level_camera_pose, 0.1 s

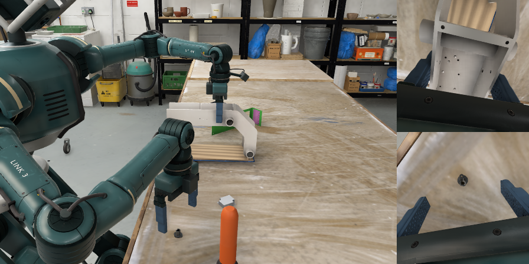R -47 494 665, 0 100 0, 55 0 84, 110. L 72 399 1095, 0 100 0, -4 0 -100, 74. Base. Camera 560, 0 39 92, 100 0 0
R488623416500600500555500584110 L518600524500600500496500400074 B500500500

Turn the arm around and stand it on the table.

L518598523501600501496501400064
